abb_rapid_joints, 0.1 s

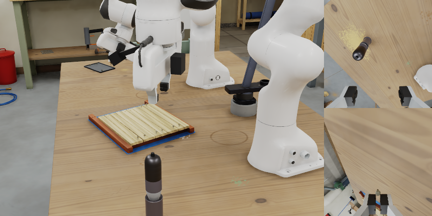R joints -19 11 -10 148 79 38 -27, 452 -518 90, 43 43 -79, -83 -15 -53, 6. L joints -7 -23 -17 142 -7 61 -50, 438 542 330, 0 0 -100, -50 -86 0, 60. Camera 587 1299 625, -18 -90 -40, -98 21 -2
T_ROB_R: MoveAbsJ [-18.5,11.1,-10.5,148.5,79.3,38.4,-26.9], vmax, fine, tool0;
T_ROB_R: g_MoveTo 6.0;
T_ROB_L: MoveAbsJ [-7.4,-23.1,-17.3,141.9,-7.5,60.6,-49.6], vmax, fine, tool0;
T_ROB_L: g_MoveTo 59.6;

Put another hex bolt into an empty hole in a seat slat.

T_ROB_R: MoveAbsJ [-14.1,8.5,-6.4,151.8,78.5,34.4,-40.2], vmax, fine, tool0;
T_ROB_R: g_MoveTo 0.1;
